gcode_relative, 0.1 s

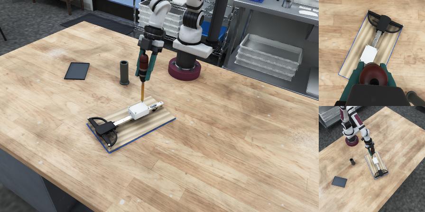R 400 -9 952, 36 -2 -93, -4 -100 0, 32. Camera 1030 378 1448, -68 -33 -66, -50 86 8

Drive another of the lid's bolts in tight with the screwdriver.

G91 G1 X-0.7 Y-0.3 Z-1.6 A0.0 B0.0 C0.0 S22.4
